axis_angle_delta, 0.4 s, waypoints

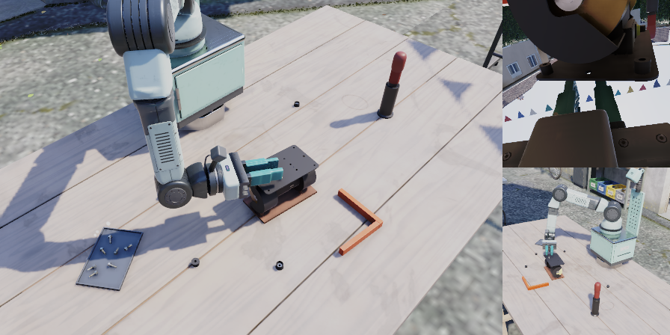R 435 -110 136, 47 88 -7, -88 47 0, 22. Camera 879 -612 814, -51 49 -71, 70 71 -1

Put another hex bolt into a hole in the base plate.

position: -3.7 -7.8 -0.4; rotation: -0.61 0.21 0.76 27.0; gripper: 3.0
